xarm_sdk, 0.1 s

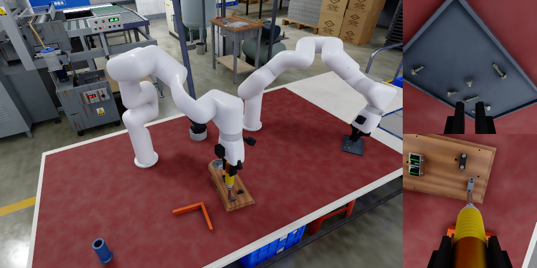R 504 -78 220, 0 -1 -100, 100 9 0, 34. L 469 687 55, -3 -32 -95, 99 -10 0, 10. Camera 1057 -404 858, -74 30 -60, 41 91 -6
right.set_servo_cartesian([504.1, -78.5, 220.3, -180.0, 0.3, 95.0])
right.set_gripper_position(321)
left.set_servo_cartesian([469.1, 687.2, 54.9, 179.9, 19.0, 84.0])
left.set_gripper_position(96)

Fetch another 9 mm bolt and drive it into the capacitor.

right.set_servo_cartesian([502.7, -76.7, 218.3, -180.0, 0.3, 95.1])
right.set_gripper_position(198)
left.set_servo_cartesian([468.0, 686.9, 41.9, 180.1, 18.7, 84.6])
